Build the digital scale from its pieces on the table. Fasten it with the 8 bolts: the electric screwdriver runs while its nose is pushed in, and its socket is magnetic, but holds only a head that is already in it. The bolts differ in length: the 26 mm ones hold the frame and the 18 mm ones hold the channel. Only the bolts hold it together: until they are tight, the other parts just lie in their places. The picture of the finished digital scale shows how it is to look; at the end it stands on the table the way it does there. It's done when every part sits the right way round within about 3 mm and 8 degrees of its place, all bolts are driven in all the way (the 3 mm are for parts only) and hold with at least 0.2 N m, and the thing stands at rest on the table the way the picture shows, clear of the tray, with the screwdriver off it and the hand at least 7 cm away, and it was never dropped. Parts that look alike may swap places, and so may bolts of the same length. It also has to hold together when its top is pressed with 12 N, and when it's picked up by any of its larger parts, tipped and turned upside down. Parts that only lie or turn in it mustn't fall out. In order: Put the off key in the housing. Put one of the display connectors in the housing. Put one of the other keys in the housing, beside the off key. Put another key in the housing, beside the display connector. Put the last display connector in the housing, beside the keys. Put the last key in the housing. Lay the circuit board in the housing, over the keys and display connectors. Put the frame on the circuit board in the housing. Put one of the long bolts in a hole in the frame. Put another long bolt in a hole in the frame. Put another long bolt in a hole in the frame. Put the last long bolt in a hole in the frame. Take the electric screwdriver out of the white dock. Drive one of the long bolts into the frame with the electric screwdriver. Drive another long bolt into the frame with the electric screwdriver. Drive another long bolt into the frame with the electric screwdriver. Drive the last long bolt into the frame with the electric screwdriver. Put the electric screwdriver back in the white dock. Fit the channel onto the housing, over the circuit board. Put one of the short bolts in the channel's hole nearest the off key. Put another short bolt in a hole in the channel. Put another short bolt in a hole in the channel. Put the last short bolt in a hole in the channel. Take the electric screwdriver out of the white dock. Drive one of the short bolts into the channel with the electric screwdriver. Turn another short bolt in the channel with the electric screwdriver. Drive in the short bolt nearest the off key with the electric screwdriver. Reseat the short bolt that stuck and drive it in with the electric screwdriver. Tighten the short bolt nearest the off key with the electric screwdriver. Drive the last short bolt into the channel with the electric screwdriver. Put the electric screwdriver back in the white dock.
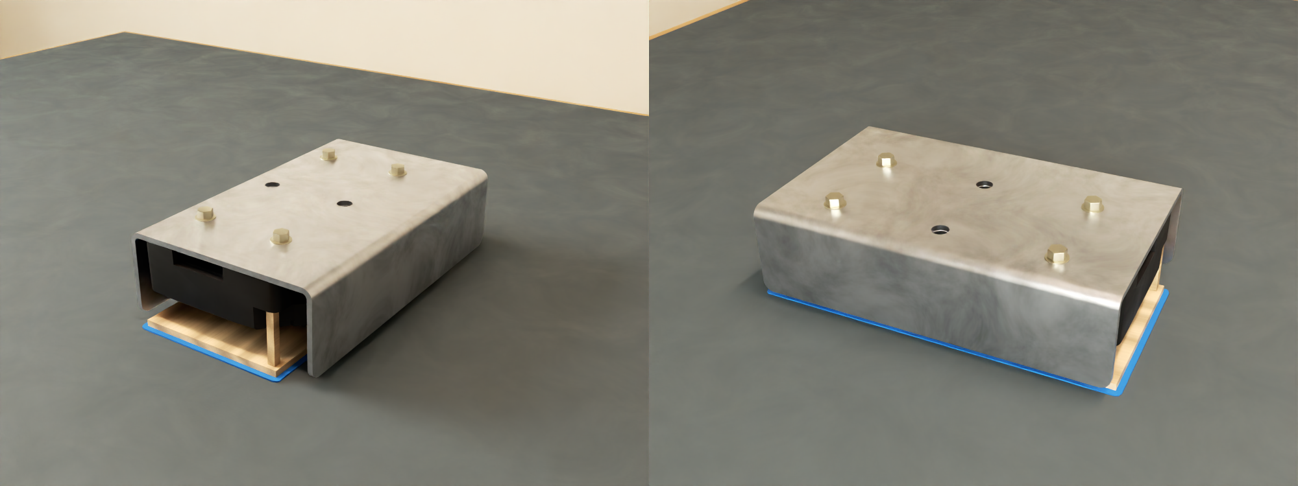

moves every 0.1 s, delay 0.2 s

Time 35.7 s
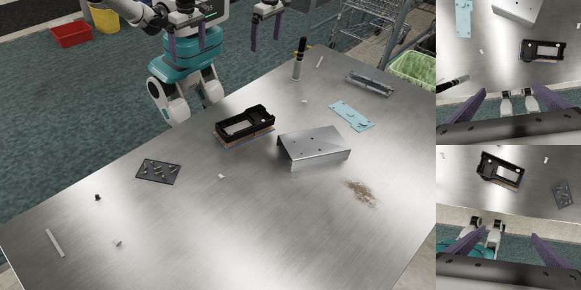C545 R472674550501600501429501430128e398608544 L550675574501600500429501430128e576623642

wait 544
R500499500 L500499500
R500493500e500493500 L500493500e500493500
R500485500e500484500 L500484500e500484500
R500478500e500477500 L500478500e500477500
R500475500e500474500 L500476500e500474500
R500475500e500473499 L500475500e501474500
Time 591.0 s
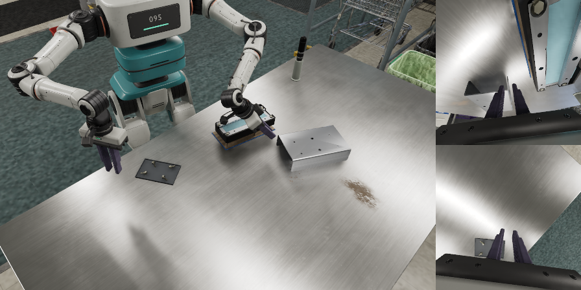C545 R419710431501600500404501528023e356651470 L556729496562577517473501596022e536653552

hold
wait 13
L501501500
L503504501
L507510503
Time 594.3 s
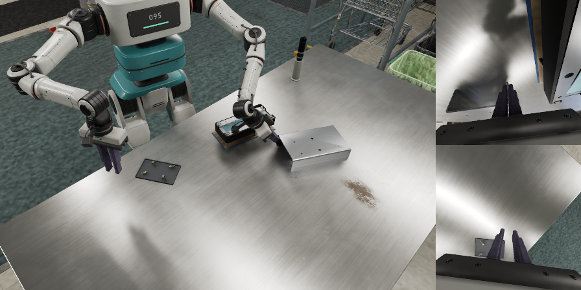C545 R419710431501600500404501528023e356650470 L567742499562577517473501596004e537659555

hold
L497499498500501500500
L494499496500502500500
L487499493500505500500
L481499490499507500500
L476500487499509500500
L473500484499510500500
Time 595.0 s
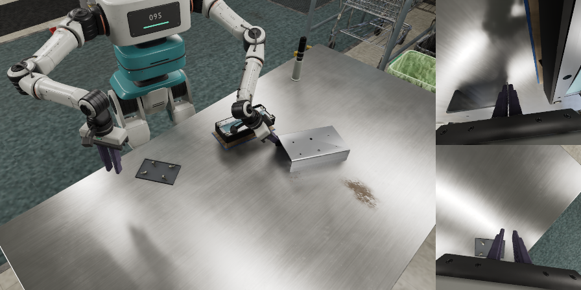C545 R420710431501600500404501528023e356650470 L564742498562577515477500597004e536659553

L467500482499512500500e492498490
L463500480499513500500
L461499479499514500500
L460499478499515500500
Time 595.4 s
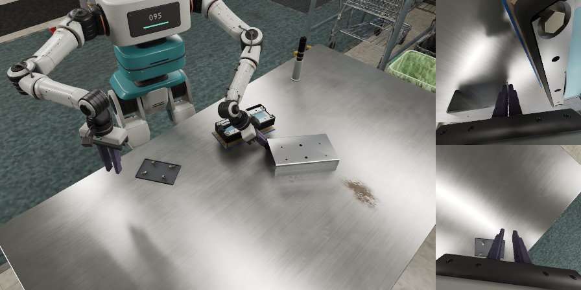C545 R419710431501600500404501528023e356650470 L552742491564577506491500600004e532659549

L459499477499515500500
L459499478499515500500
L458499478499515500500e482498487
L457500478499516500500
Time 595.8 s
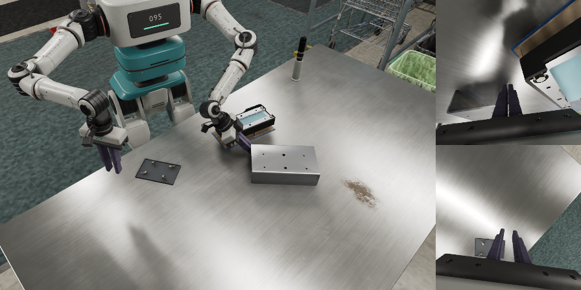C545 R420710431501600500404501528023e356650470 L535742482563577494509500600004e526660545

L457500479499516500500
L458501480499515500500
L458500479499514500500
L456500479499516500500
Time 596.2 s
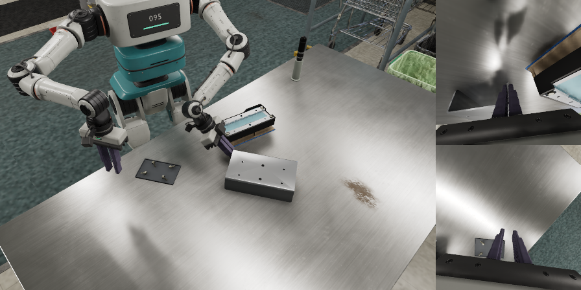C545 R419710431501600500404501528023e356650470 L519742474561577482529500596004e517660540

L461500481499514500500
L466501484499512500500
L472500486499511500500e487498494
L477500489499509501500
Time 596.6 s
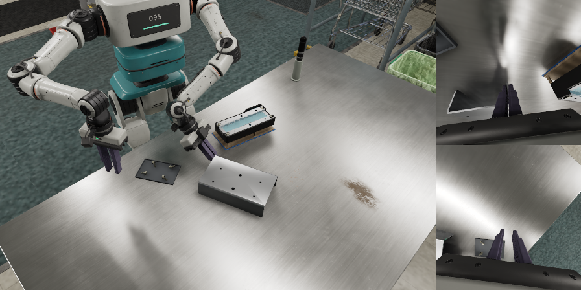C545 R419710431501600500404501528023e356650470 L502742465557577470546500589004e508661536

L482500491499507500500
L487500495499505500500
L494500498
hold
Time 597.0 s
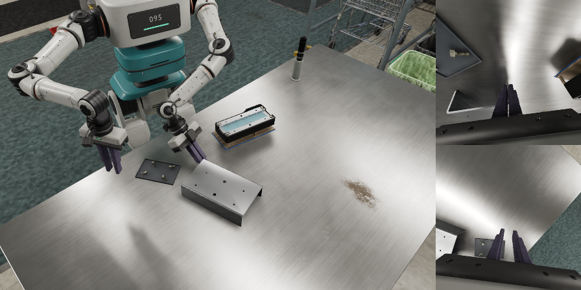C545 R419710431501600500404501528023e356651470 L493742461554577465555500584004e504661534

hold
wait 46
R500500500500500500509 L498500499500502501518
R504501498499503499500
R511502496499508497518
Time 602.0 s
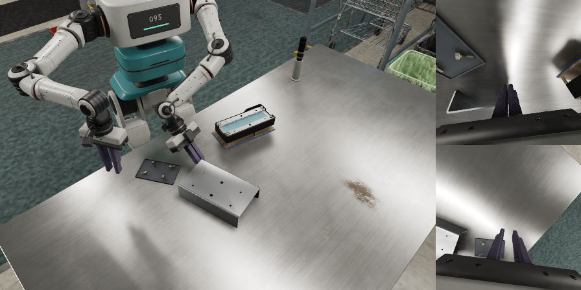C545 R419710431501600500404501528023e356651470 L493742461554577464555500583004e504661534

R520505493498514494500
R528507489497521491516
R537508485496527487500 L500498501
R543508483496531485509 L498495502
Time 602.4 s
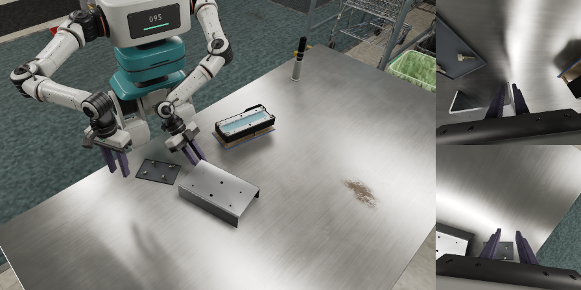C545 R428712428509599496413510548049e359652470 L492742461553577464556500583022e504661534

R544509482498533483500 L494489505
R546508483499533482505 L490483508500500500517
R546508483501533481500 L489476509
R546508483502532479500 L492472509501499502516
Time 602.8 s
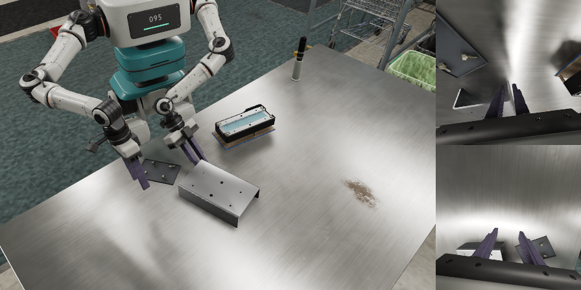C545 R448716421528595484451529582063e365658469 L489738463552577463557501582039e506658534

R545508482503531478500 L503473504503499504500
R545508482505530478500 L516477499504499505508
R545507482507529477500 L529487495504499506500
R544507483508527476504 L539494491504499507500e525491510
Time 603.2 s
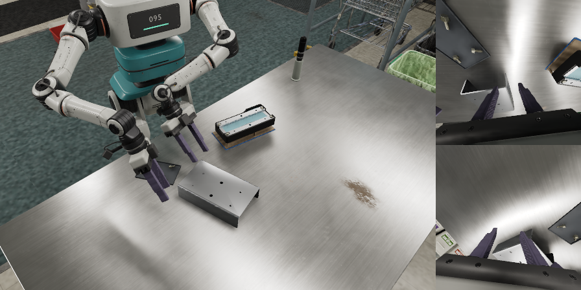C545 R468720413546584472504530595063e373665470 L490726465549581466556501583063e511651535

R539506485508524477500 L546499489505499507500
R534506488507520480500 L548500488505499507500
R526505490505515485500 L544502490504499507500
R517502493503510490500 L537501491503499506504
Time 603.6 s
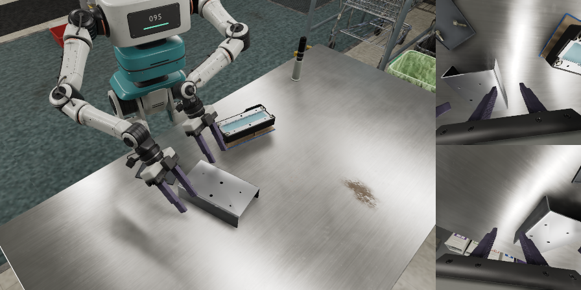C545 R486723407559571463545509589066e382673472 L509725461540588473554501584063e522649540

R508501496501505494497 L527500494503500504500
L517499497502500502500
L509500499
R500499500500500500500 L503500499500500500497
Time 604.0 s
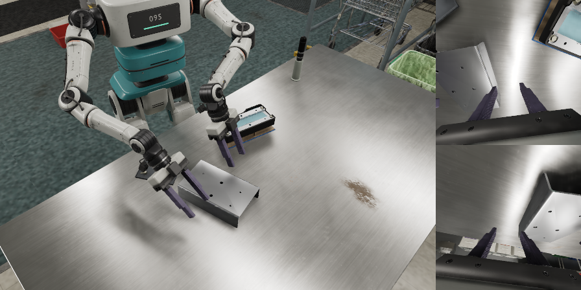C545 R490723405563566459554501584067e385675474 L522725458534592478554501584067e525649542

hold
R500500500 L499500500
hold
hold
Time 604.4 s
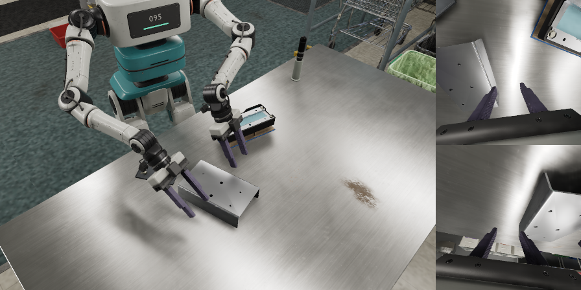C545 R490723405563566459554501584064e385675474 L523725458534592478554501584064e525650542

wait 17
R500502500 L500502500
R500505499 L499504500
R500511499 L499510500500499500500
R500517499500499500500 L499517500
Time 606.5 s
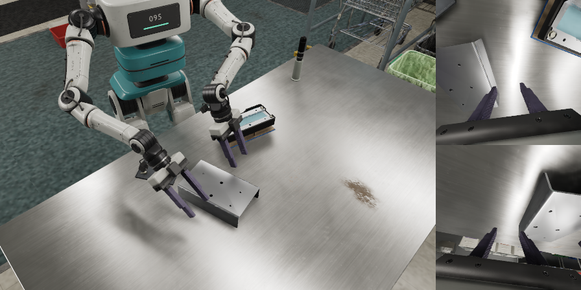C545 R490724405563566459554501584064e385676474 L523726458534592478554501584064e525650542

R500520499 L499520501
R500520500 L500519501
R500515500 L500515500
R500510500 L499509500
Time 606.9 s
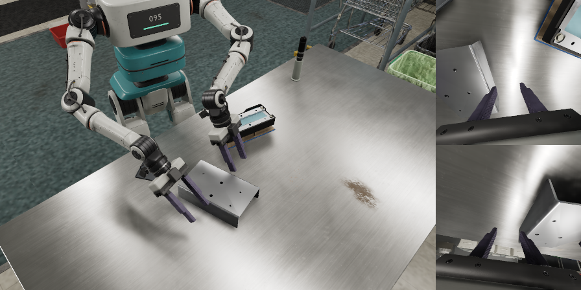C545 R490731404563566460553501585064e387678475 L522733458534592478553500585064e523654542

R502505502 L498504498
R503502505 L497501496
R504500506 L496500494
R504500506 L496499493
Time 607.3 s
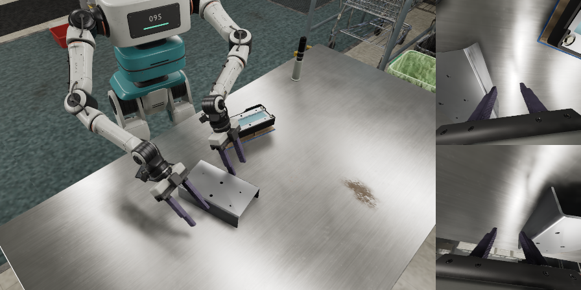C545 R491735405563566460553501585064e388679476 L522736458534591478553500585064e521656541

R505500507 L496499493
R506500508 L495500492499500500500
R507500510 L494500490
R508501511 L493500490
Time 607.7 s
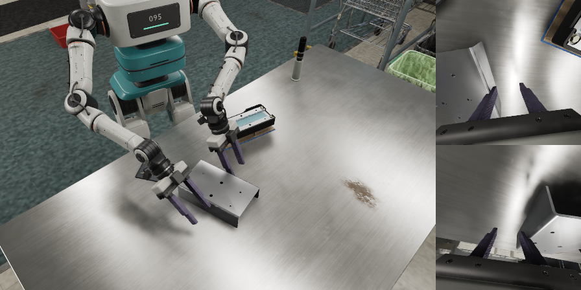C545 R492735406562566459554502584062e388680476 L521736456534592479553499585061e518656539

R510499512 L492498491
R510496512 L492495492
R510490512 L492489493
R510483512 L492481493e501487498
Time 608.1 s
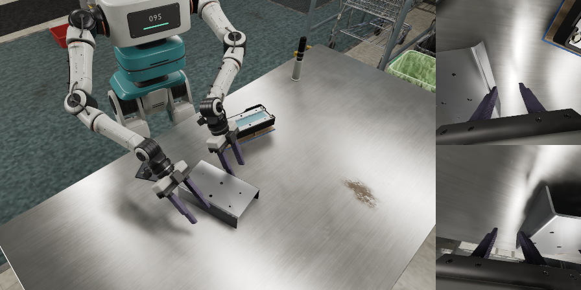C545 R491735406561567458555502584061e388680476 L521736455535592480552498585060e517656539

R511478512 L492476493
R511478512 L492476493
R510482511 L492480492
R510486511 L492485492
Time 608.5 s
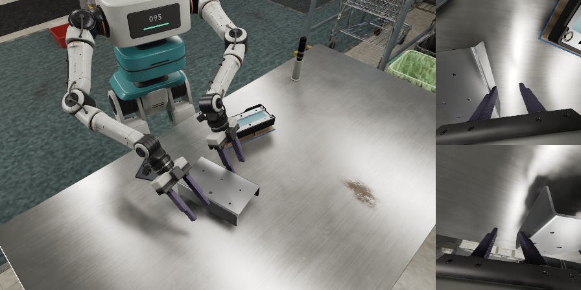C545 R491729407561567458555503583061e386677475 L521730455536591480552498585061e519652539

R510490511 L492490492
hold
L492495493
hold
